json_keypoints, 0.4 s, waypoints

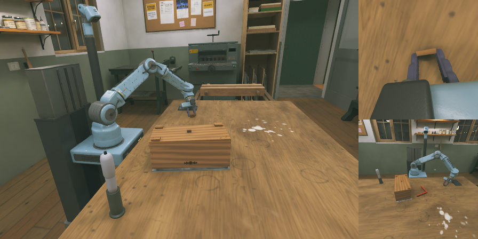R 489 399 20, 32 -53 -79, -86 -51 0, 32. Base. Camera 664 -904 479, -20 91 -35, 98 19 -5
{"arm": {"points": [450.6, 462.3, 114.7, 511.0, 412.2, 20.3, 466.1, 385.4, 20.3]}, "base": [0.0, 0.0, 0.000]}

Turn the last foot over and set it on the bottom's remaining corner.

{"arm": {"points": [450.8, 447.1, 142.5, 498.8, 394.7, 45.2, 482.2, 383.3, 45.3]}, "base": [0.0, -0.1, 0.000]}
